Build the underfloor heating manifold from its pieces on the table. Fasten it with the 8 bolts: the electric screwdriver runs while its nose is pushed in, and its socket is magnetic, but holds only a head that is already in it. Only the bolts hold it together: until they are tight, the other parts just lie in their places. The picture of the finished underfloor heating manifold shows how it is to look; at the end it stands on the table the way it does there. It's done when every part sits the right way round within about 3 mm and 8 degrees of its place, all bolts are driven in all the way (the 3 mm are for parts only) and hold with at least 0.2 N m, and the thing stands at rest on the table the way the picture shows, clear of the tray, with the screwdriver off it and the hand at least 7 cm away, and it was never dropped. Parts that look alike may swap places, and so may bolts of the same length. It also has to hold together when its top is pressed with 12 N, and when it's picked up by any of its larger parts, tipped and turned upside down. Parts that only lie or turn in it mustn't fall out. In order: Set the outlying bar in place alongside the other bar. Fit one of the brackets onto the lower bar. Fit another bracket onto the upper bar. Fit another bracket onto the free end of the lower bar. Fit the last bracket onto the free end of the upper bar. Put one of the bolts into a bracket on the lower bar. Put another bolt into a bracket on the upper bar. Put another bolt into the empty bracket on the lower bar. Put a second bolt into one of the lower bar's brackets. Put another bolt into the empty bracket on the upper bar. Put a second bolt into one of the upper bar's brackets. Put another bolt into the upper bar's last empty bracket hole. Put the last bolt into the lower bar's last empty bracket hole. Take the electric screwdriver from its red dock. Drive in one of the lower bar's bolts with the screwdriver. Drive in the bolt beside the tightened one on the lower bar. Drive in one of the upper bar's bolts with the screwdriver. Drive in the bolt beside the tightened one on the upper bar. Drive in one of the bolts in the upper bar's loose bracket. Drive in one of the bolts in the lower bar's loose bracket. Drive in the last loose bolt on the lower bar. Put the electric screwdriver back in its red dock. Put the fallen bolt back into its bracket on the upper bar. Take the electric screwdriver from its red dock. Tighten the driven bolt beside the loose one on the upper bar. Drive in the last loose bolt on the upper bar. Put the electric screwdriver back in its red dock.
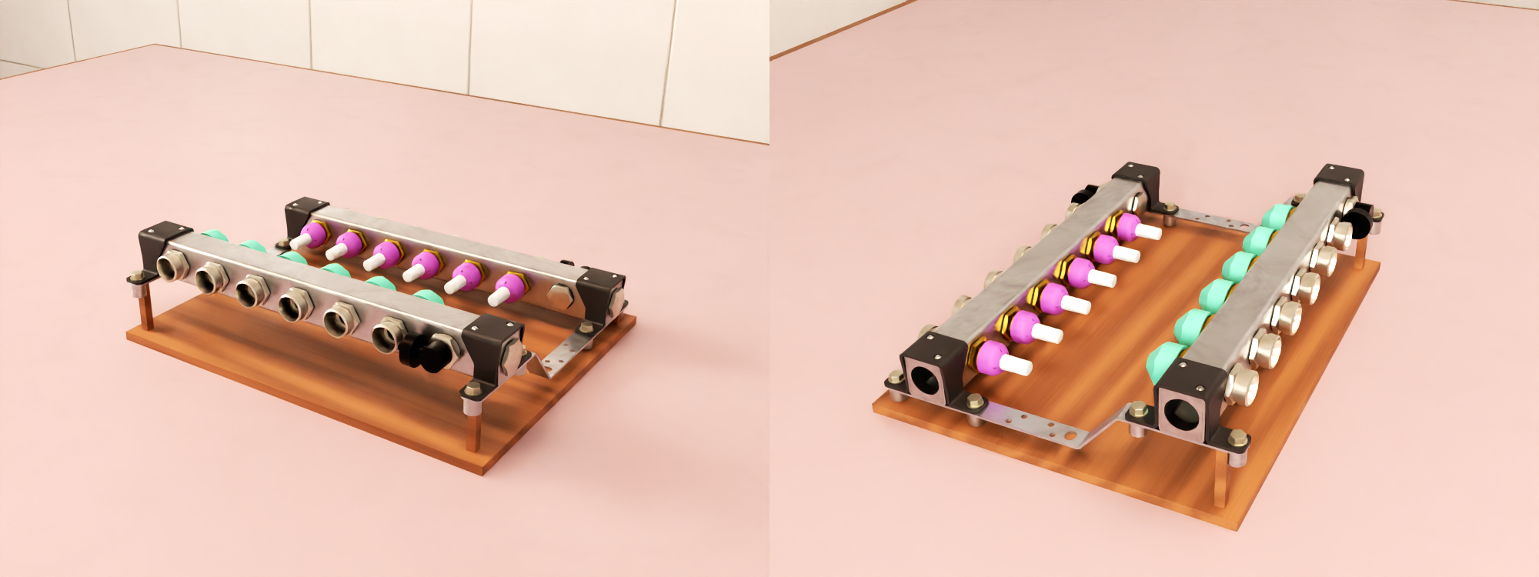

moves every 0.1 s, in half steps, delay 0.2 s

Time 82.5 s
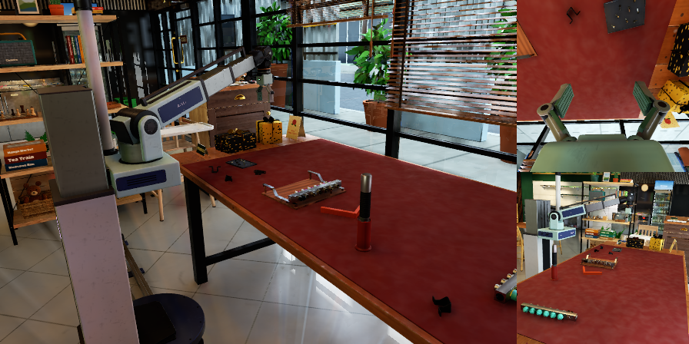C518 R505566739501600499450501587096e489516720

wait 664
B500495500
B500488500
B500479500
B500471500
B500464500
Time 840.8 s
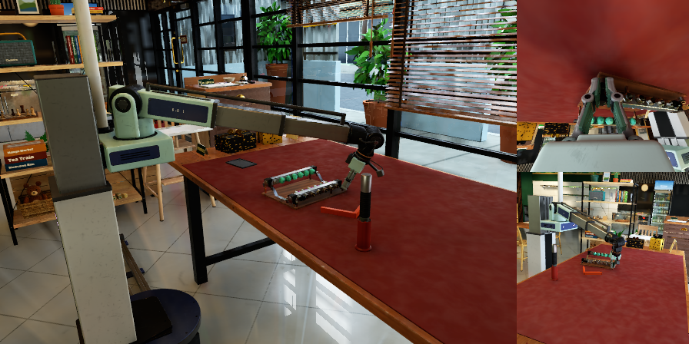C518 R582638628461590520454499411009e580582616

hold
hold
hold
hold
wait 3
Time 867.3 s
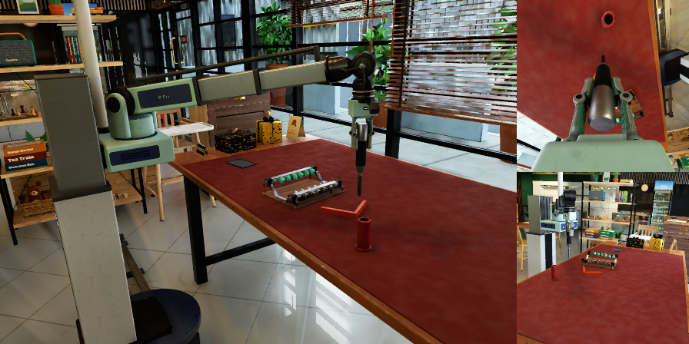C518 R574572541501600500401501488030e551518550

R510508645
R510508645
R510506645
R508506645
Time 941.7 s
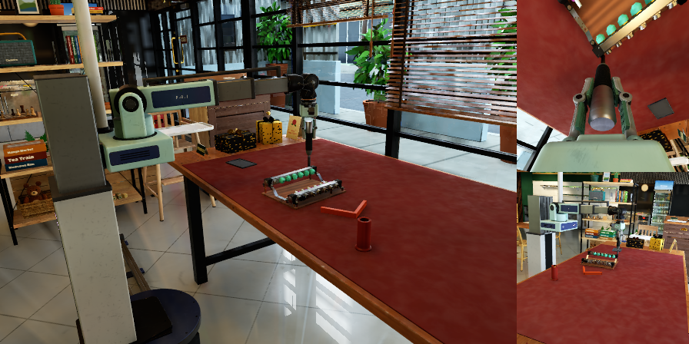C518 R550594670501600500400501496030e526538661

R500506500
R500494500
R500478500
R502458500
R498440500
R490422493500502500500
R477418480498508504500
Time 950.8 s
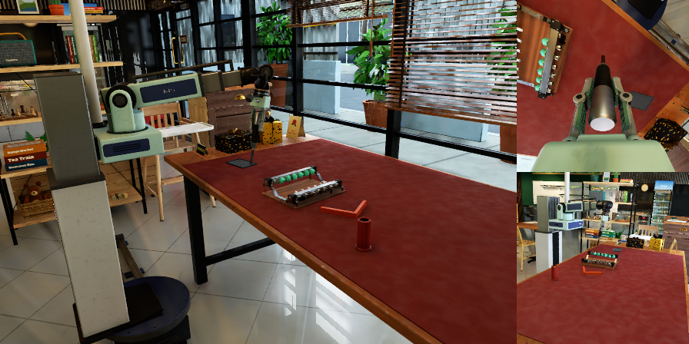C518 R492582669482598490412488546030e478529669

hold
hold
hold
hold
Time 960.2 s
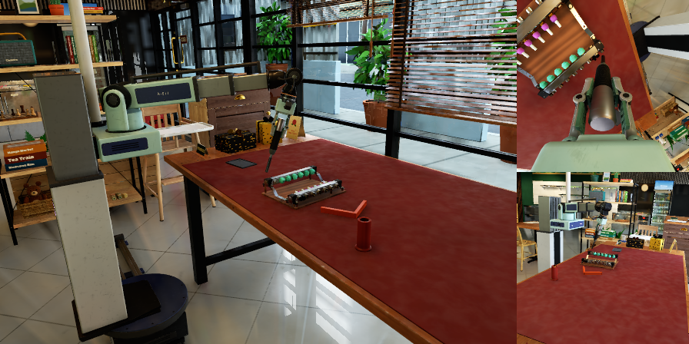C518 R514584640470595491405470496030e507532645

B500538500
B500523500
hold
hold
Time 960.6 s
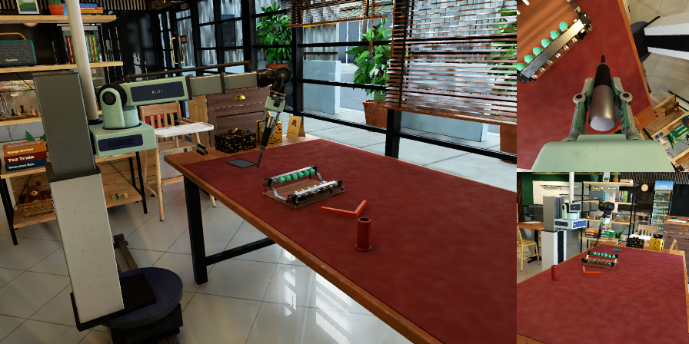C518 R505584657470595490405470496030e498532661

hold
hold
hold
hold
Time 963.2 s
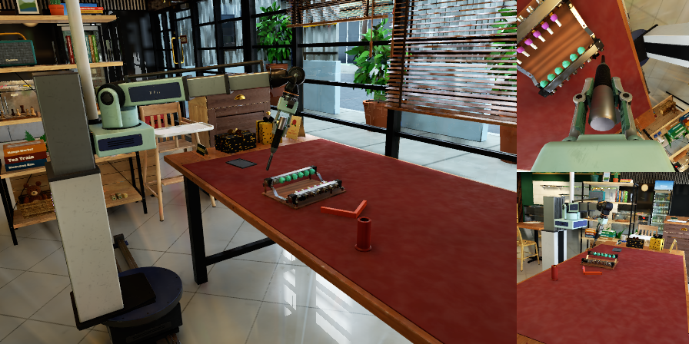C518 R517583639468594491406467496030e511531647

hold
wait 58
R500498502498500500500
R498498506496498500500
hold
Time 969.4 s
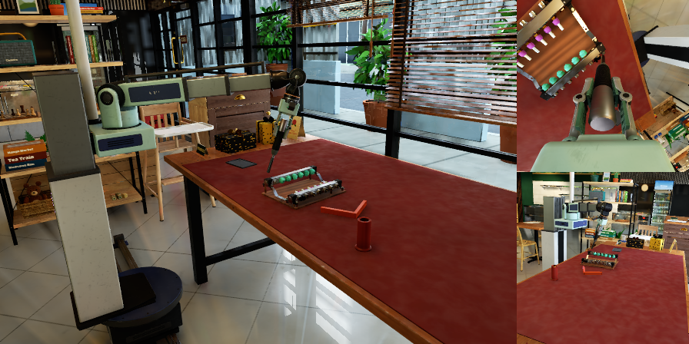C518 R517584637468594491406467496030e511532646

R498498506
hold
hold
hold
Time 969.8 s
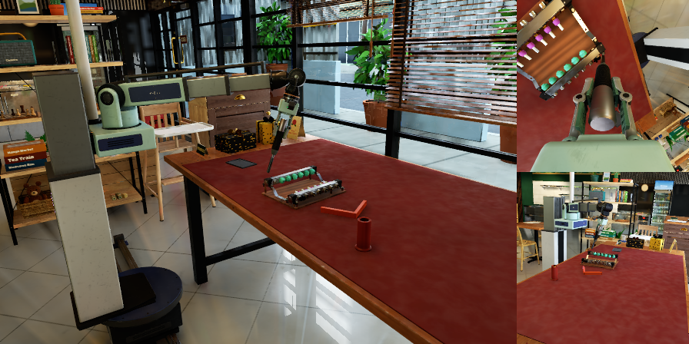C518 R517584638468594489405468496030e511532647

R500498500
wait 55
R498498498
R494496496502500498500
R492496493504500496500
hold
hold
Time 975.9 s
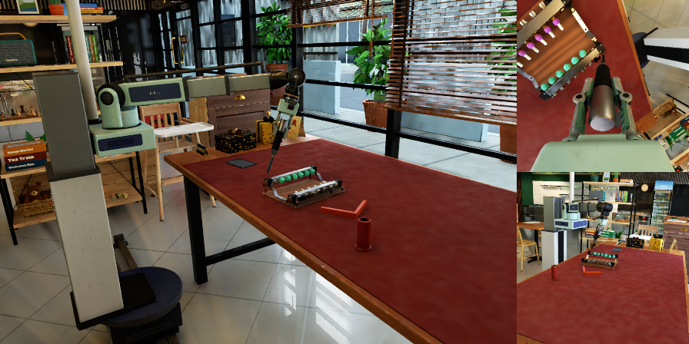C518 R517584638468594489405468496030e511532647

hold
hold
R500496500
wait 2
R500498500
hold
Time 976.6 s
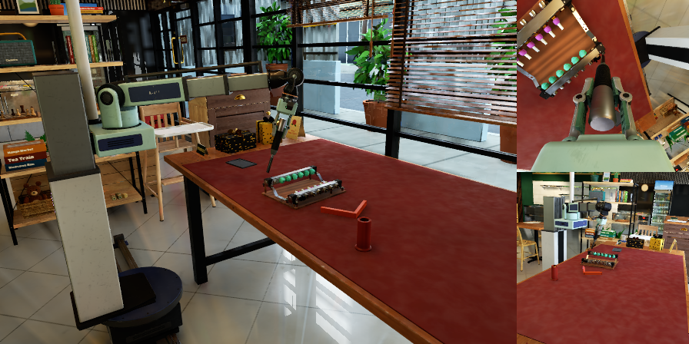C518 R516584637470595490405469495030e509532646

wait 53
R504500500500500502500
R506500500500500504500
hold
hold
hold
hold
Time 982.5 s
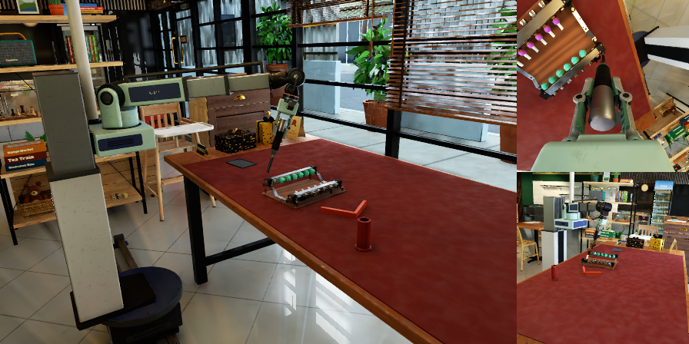C518 R517584637469594490405468495030e510532646

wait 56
R500498502
R498498504498498500500
R496498504498498498500
hold
hold
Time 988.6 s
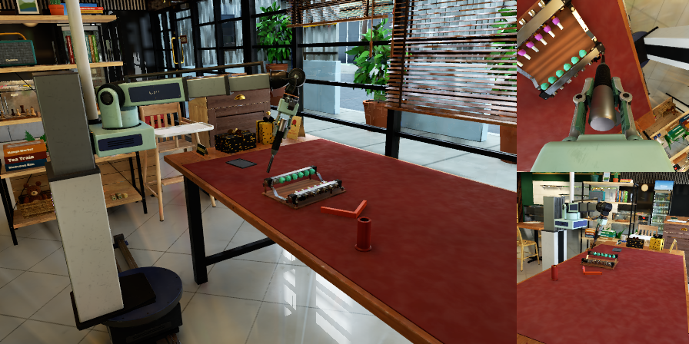C518 R517584638468594490405468495030e511532646

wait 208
R496504500
R490514499
R486524497
R484532497500500498500
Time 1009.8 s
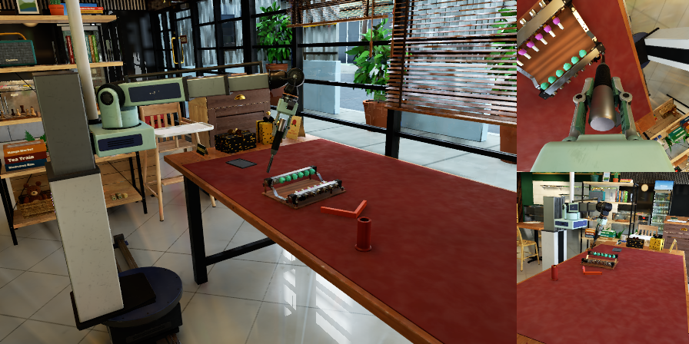C518 R516585638469595489405469495030e509533647

R486532495
R488528497
R492522497
R494516498
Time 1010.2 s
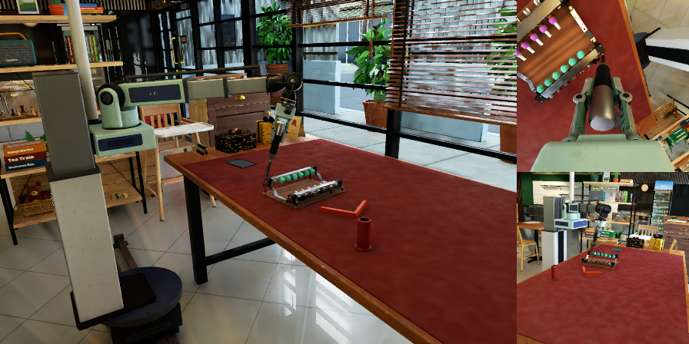C518 R514589637470595489405469495030e507536646

R496512498
hold
R498504500
hold
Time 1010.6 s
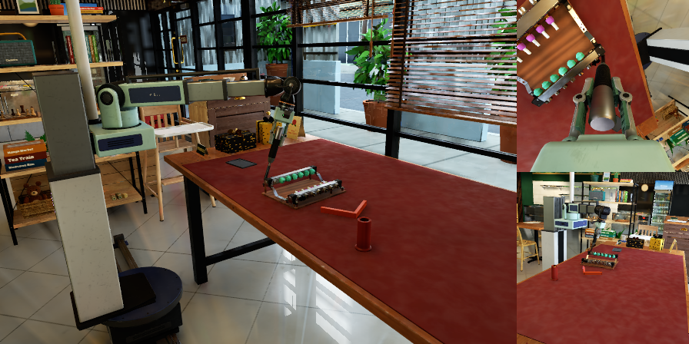C518 R513592637470595489405470495030e506539646

hold
hold
hold
hold
hold
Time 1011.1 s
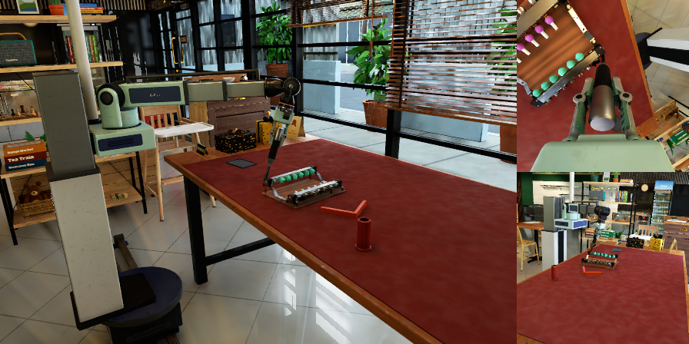C518 R513593637470595489405470494030e505540646

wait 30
R500500500
R500502500
R498504500
R498506500
hold
R498502500
hold
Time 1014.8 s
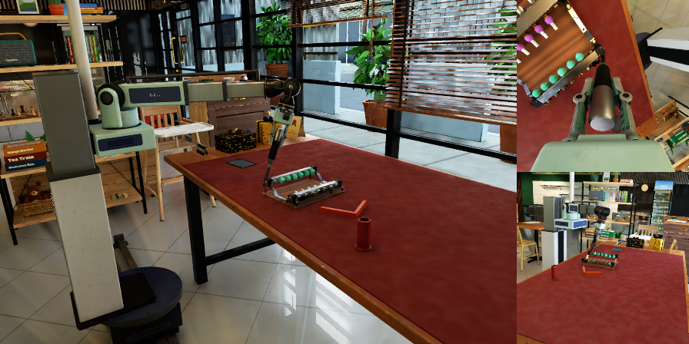C518 R513594637470595489405470494030e505540646

hold
hold
hold
hold
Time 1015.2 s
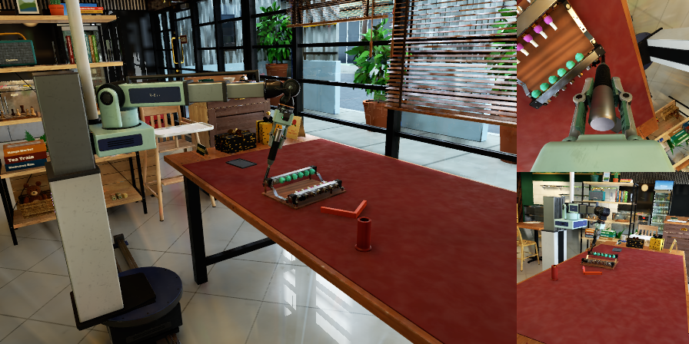C518 R512594637470595489405470494030e505541646

hold
hold
hold
hold
hold
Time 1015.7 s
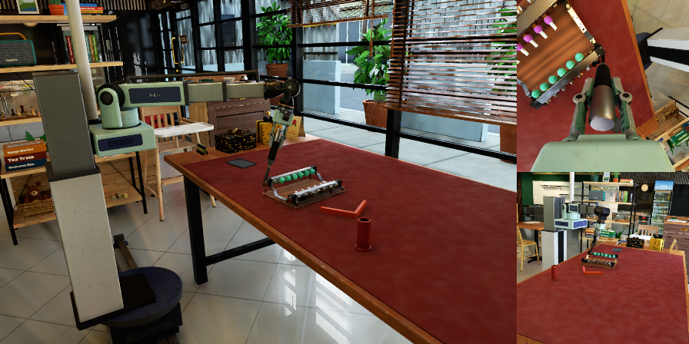C518 R512594637470595489405470494030e505541646

R498496500
R492492497502500496500
R484490495505500488500
R475488490505500482500
R467488490508500478500
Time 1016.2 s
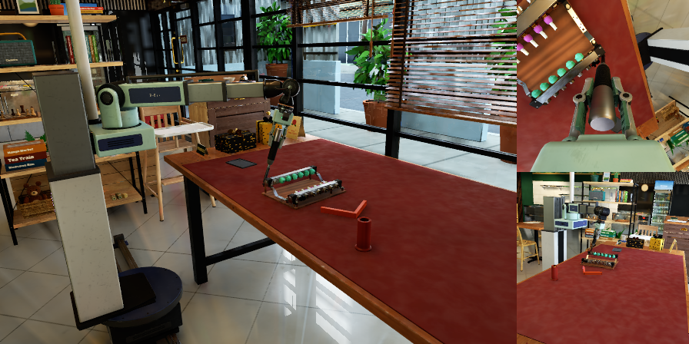C518 R512594637471595490405471494030e504540646

R465490489508500476500
R465492489508500476500
R467494490508500478500
R467494490508500478500
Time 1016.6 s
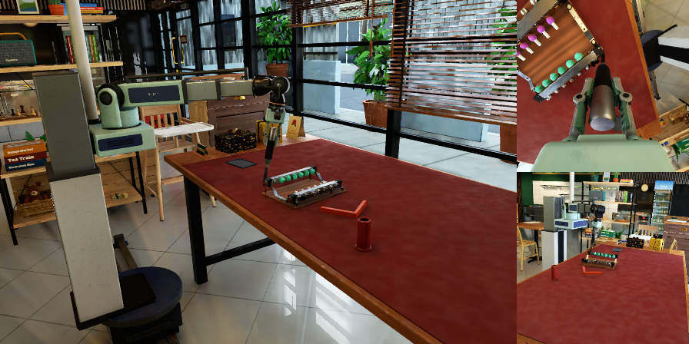C518 R507592635483598494402482493030e494538643

R467494490508500478500
R465494489506500478500
R472496492503500482500
hold
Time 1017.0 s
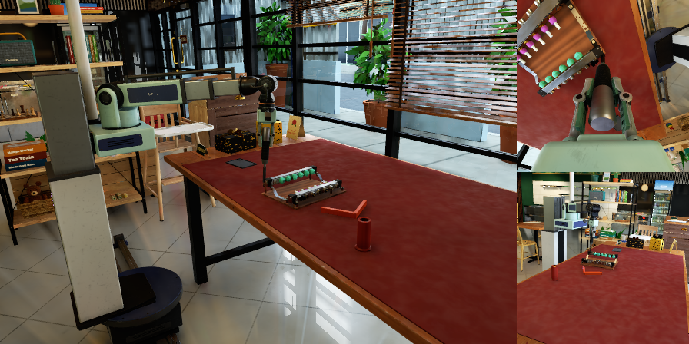C518 R502592633495600498400495493030e482536640

hold
hold
hold
hold
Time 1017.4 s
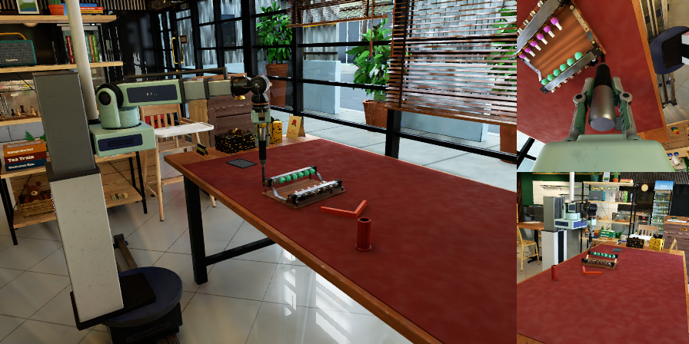C518 R499592633501600499400501493030e474536638

hold
hold
hold
hold
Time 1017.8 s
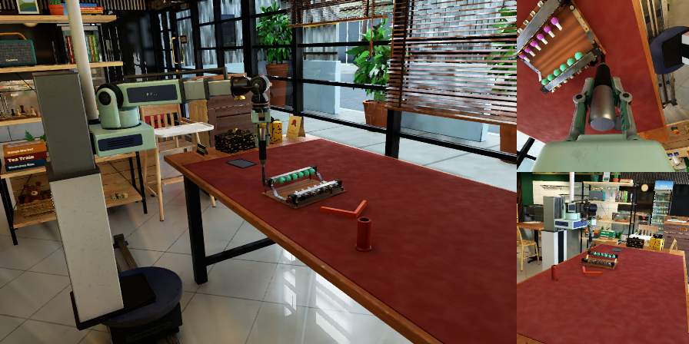C518 R499592633501600499400501493030e474536638

hold
R500498502
hold
hold
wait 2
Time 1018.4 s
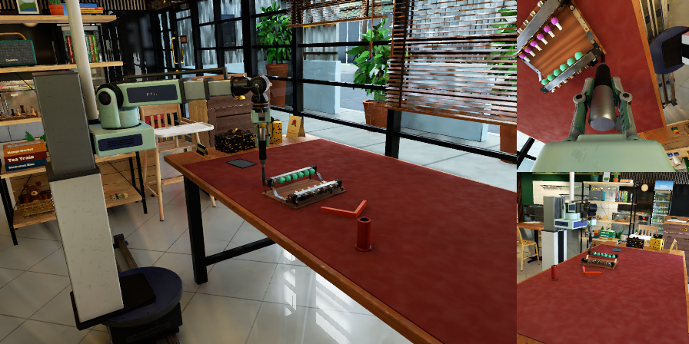C518 R499592633501600499400501493030e474536639

hold
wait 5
R498500500
R498508500
R498514502
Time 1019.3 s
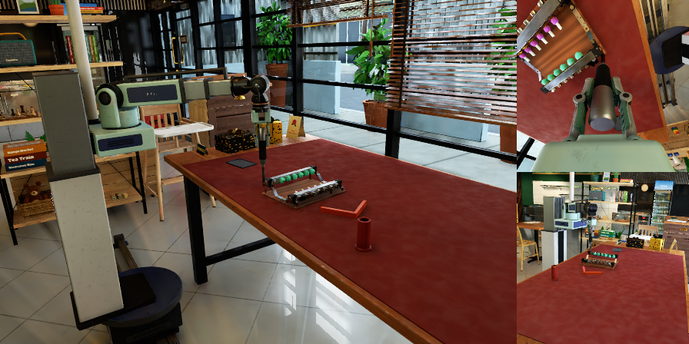C518 R499592633501600499400501493030e474536639

R500514502
R500514500
R500512500
hold
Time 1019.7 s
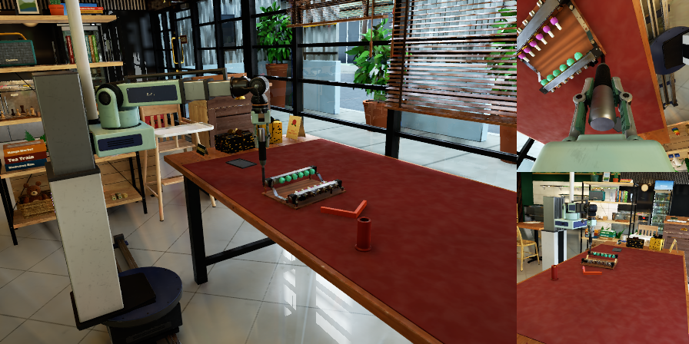C518 R499593633502600498400501493030e474537639

R502512502
hold
hold
R502512500
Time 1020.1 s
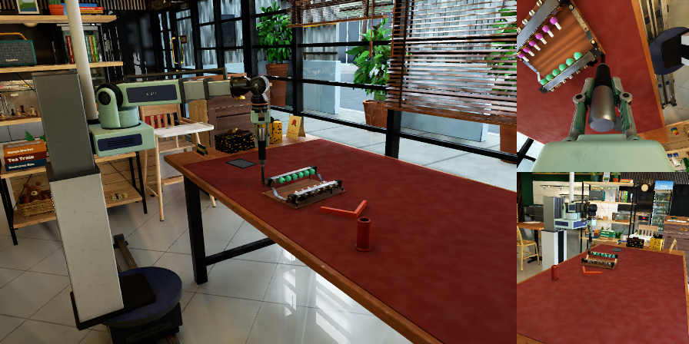C518 R499592633501600498400501492030e474537639

hold
hold
hold
R504516500
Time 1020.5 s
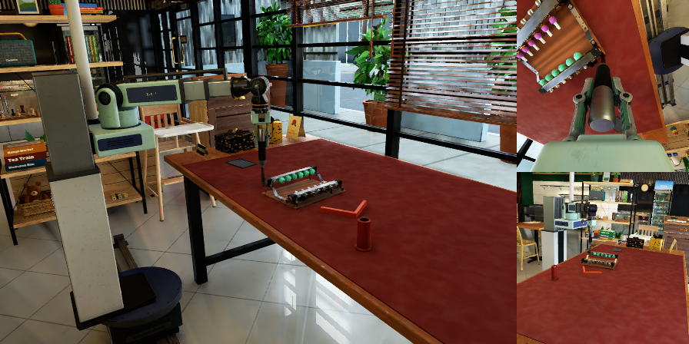C518 R498593633500600498400500492030e475537639

hold
R500508494
hold
hold
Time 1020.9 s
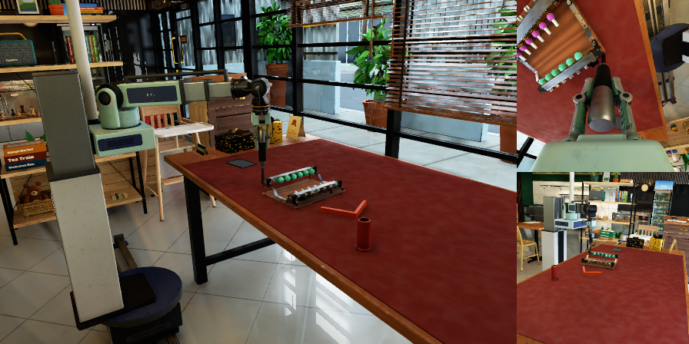C518 R499594634500600501400501493030e475538638

R502508496
hold
R502508496
hold
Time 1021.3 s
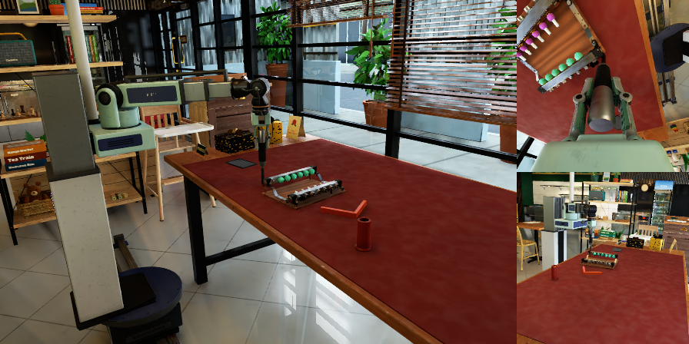C518 R499594633501600501400501493030e475538638

hold
R502510496
hold
hold
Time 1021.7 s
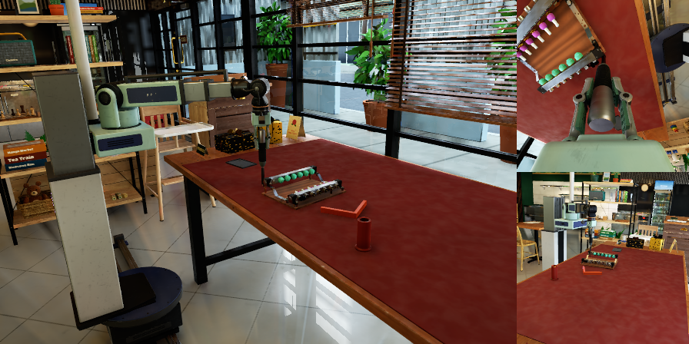C518 R499594633501600501400501493030e475538638

hold
hold
hold
hold
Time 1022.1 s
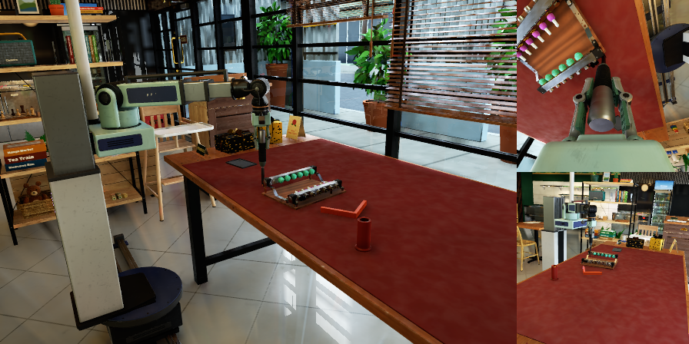C518 R499594633501600501400501492030e475538638

hold
hold
hold
hold
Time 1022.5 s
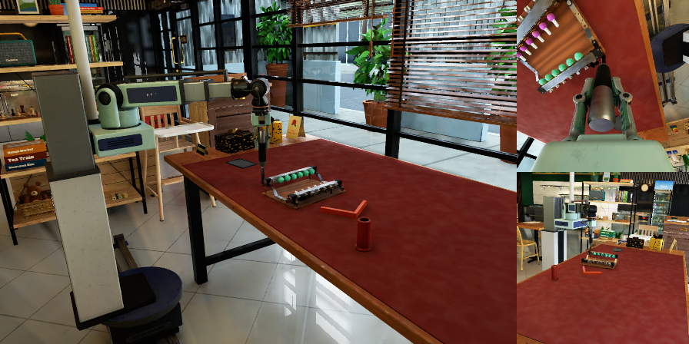C518 R499594633501600501400501492030e475538638

hold
hold
hold
hold
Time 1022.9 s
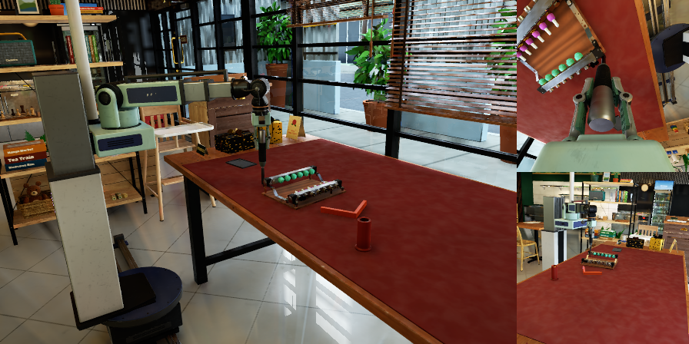C518 R499594633501600501400501492030e475538638

hold
hold
hold
hold
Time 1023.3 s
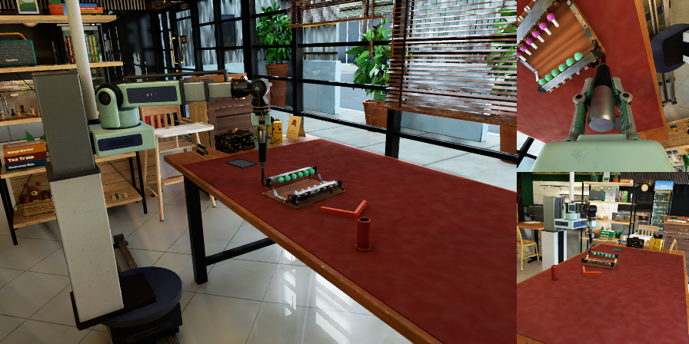C518 R499594634501600501400501492030e475538638

hold
hold
hold
hold
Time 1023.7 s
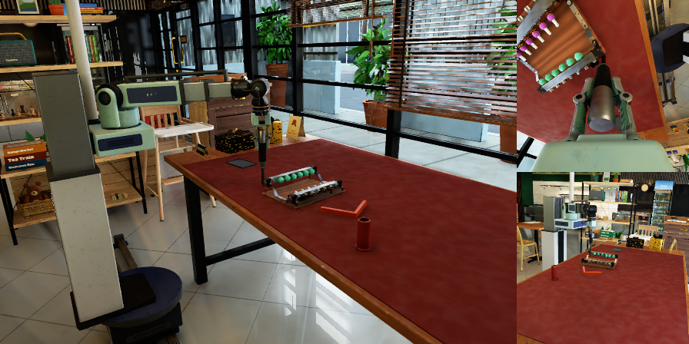C518 R499594634501600501400501492030e475538638

hold
R500508494
R500504494
R500502496
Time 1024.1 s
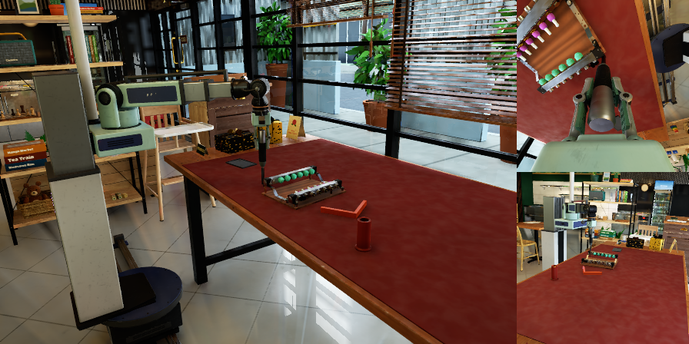C518 R499594633501600501400501492030e475538638

R502500496
R502500496
R502500496
hold
